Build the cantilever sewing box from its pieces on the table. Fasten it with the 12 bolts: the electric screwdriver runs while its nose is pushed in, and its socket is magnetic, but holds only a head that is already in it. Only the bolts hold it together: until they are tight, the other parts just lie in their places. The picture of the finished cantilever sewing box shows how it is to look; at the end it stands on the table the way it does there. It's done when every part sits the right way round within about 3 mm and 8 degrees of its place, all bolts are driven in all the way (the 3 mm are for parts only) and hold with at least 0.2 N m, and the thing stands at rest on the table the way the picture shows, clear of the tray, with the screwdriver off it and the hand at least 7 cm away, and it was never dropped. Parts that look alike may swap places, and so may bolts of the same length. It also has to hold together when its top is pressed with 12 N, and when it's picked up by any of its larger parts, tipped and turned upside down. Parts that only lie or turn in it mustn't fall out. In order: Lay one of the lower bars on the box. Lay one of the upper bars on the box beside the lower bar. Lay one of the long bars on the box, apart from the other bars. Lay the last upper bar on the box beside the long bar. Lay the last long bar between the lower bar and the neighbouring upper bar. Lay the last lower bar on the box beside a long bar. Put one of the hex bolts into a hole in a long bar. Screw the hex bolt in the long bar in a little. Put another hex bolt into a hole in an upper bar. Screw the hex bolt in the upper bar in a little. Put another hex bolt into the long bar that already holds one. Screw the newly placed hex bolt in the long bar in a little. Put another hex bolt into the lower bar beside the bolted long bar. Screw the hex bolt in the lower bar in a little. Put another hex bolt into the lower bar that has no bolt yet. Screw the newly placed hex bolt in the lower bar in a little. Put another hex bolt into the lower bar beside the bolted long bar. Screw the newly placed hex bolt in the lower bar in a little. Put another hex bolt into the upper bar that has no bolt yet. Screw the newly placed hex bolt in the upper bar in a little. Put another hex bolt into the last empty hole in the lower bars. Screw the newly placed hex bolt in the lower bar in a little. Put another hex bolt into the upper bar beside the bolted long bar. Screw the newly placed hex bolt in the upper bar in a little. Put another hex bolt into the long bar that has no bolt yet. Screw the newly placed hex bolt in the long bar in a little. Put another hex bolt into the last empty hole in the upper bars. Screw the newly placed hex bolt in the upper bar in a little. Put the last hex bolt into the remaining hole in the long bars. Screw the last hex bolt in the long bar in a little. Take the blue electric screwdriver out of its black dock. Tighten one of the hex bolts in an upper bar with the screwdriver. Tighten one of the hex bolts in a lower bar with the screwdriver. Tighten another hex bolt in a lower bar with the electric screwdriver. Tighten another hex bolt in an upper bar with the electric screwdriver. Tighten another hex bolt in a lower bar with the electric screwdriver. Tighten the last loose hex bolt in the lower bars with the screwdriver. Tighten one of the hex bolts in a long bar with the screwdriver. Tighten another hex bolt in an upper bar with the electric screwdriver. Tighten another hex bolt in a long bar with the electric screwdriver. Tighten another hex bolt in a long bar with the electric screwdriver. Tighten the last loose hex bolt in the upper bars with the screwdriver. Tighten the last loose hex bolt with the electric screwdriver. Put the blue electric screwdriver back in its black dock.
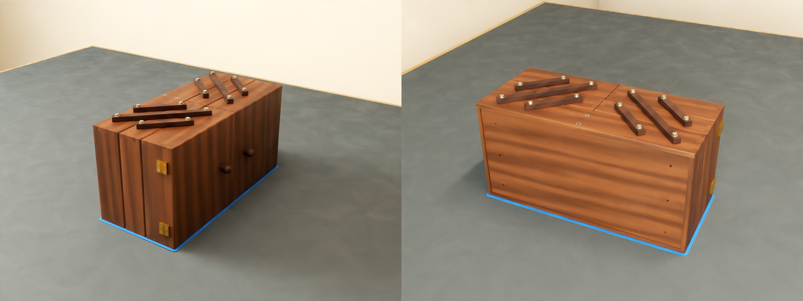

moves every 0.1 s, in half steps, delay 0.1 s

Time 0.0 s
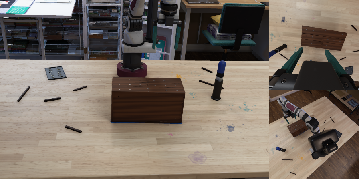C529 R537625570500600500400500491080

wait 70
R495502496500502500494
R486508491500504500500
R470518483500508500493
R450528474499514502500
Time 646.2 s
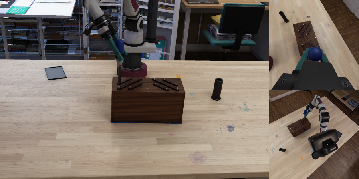C529 R495634561554582480465500406035

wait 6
R500504500
R500500500
R500496500
R500492500
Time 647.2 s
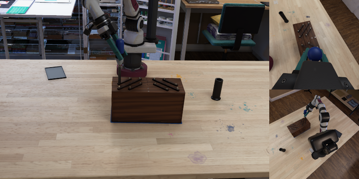C529 R495633561554582480464500407035

R499484496
R499474485
R499470472
R501474462
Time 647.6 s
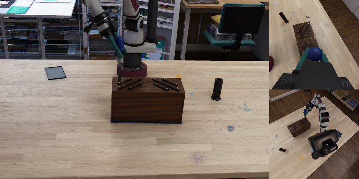C529 R495630560554582480464501407035

R502480458
R502490465
R501496475
R499500485
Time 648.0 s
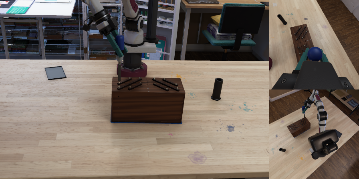C529 R495626551554582480465501406035

hold
hold
hold
hold
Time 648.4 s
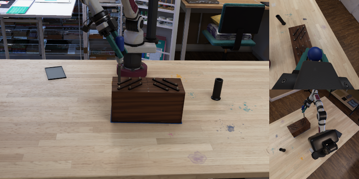C529 R495627550554582480464500407035

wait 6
R500502500
R500506500
R500510500
R498514499
R498512499
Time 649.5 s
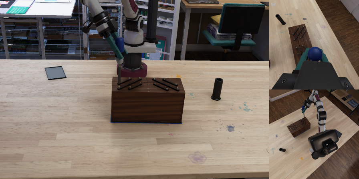C529 R495628550554582480464500407035

R500508500
R502506501
R500504500
R500502500
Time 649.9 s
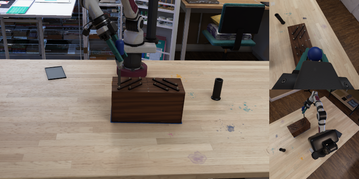C529 R495631550554582480464500407035

R500502500
R502504501
hold
R502504501
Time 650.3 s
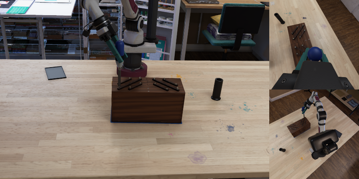C529 R495631550554582480464500407035

R500508500
R500510500
R500510500
hold
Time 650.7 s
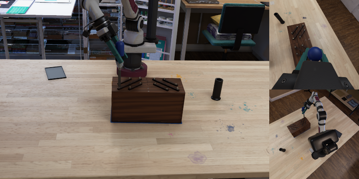C529 R495632550554582480464500407035

R502508501500500500500
R500510500
hold
hold
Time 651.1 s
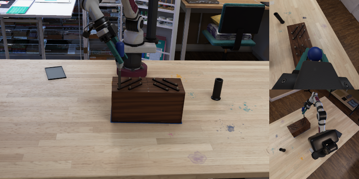C529 R495633550554582479464500407035

hold
R498508499
hold
hold
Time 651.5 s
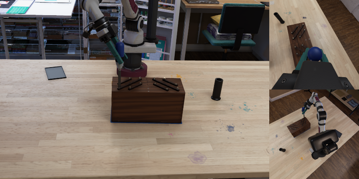C529 R495633550554582480464500407035

R500508500
hold
hold
hold
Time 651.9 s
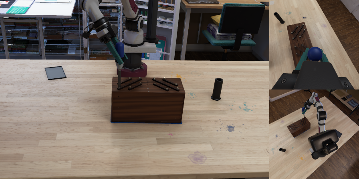C529 R495633550554582479464500407035

hold
R500508500
hold
hold
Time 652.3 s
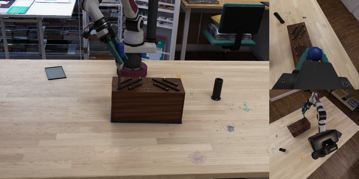C529 R495633550554582479464500407035

hold
R500508500
hold
R501508498
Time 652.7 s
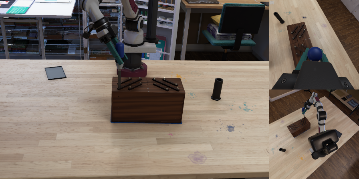C529 R495633550554582479464500407035

hold
R500508500
hold
hold
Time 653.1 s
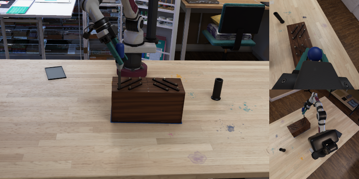C529 R495634550554582479464500407035

R498508499
hold
hold
R500508500
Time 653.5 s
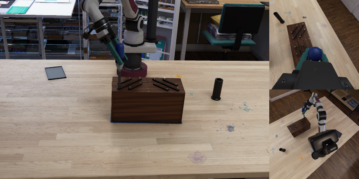C529 R495634550554582480464500407035

hold
hold
hold
hold
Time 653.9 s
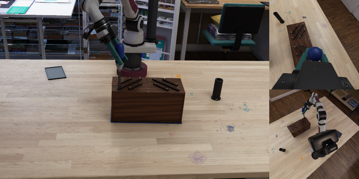C529 R495634550554582479464500407035

hold
hold
hold
hold
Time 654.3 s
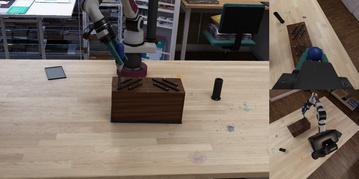C529 R495634550554582480465500406035

hold
hold
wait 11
R498504499
R500500500
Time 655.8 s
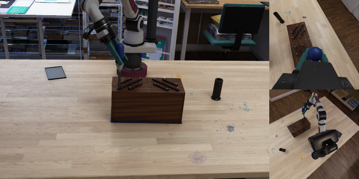C529 R495634550554582480464500407035

R500498500
R500492500
R501486498
R509478499
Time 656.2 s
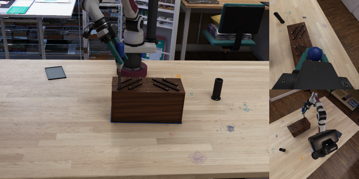C529 R495633550554582480464500407035

R522474499
R533474501
R542478502
R540486501
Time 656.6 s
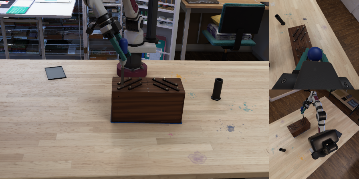C529 R499628550553582480464500407035

R532494501
R519498500
hold
hold
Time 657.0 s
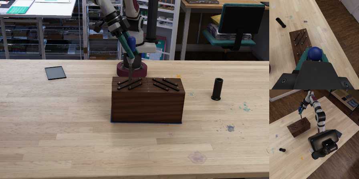C529 R506627550553582479464500407035

hold
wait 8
R499502502
R499508502
R499510502
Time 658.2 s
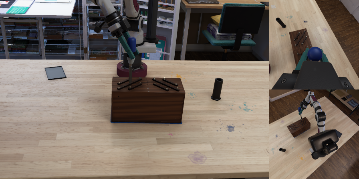C529 R506628550554582479464500407035

R500512500
R498510499
R500508500
R500506500
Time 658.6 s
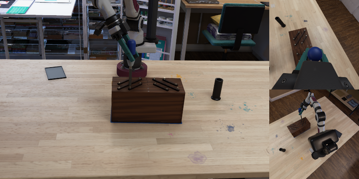C529 R506630550554582480464500407035

hold
R500502500
R500504500
R500504500
